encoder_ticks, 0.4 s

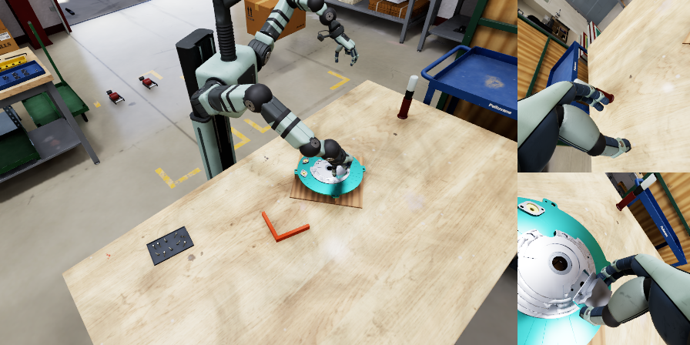R joints 120 12 -2 67 -42 -37 -50, 605 -170 100, 0 0 -100, 38 93 0, 40, tips 13 12 105, 20 64 105, 6 65 105, -9 36 46. L joints 164 56 45 117 70 -12 -35, 456 302 282, 0 0 -100, -100 -1 0, 55, tips 13 -5 105, 20 -73 105, 6 -73 105, -9 -34 55. Torso joints 629. Base. Camera 776 -1027 983, -36 59 -72, 88 46 -7
3411,2190,2027,2808,1576,1631,1481,40,13,12,105,20,64,105,6,65,105,-9,36,46,3917,2691,2561,3376,2847,1912,1644,55,13,-5,105,20,-73,105,6,-73,105,-9,-34,55,629,0,0,2048

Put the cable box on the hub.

3362,2179,2051,2754,1558,1606,1461,25,15,30,101,19,54,103,5,57,103,-9,36,47,3918,2691,2561,3377,2847,1912,1644,56,13,-6,105,20,-74,105,5,-74,105,-9,-34,55,629,0,0,2048
